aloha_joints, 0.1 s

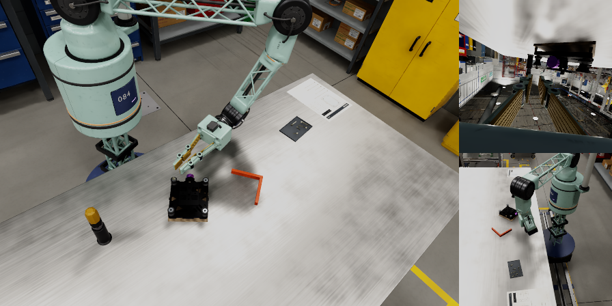R joints -29 84 117 -58 73 18, 451 -80 104, -10 -99 -9, 99 -10 0, 19. Torso joints 302. Base. Camera 876 -629 1011, -26 59 -76, 86 50 9
[-0.506, 1.473, 2.044, -1.014, 1.266, 0.315, 0.11, 0.302, 0.000, 0.000, 0.000]

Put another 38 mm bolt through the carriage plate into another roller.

[-0.543, 1.419, 2.049, -0.999, 1.226, 0.299, 0.25, 0.303, 0.000, 0.000, 0.000]
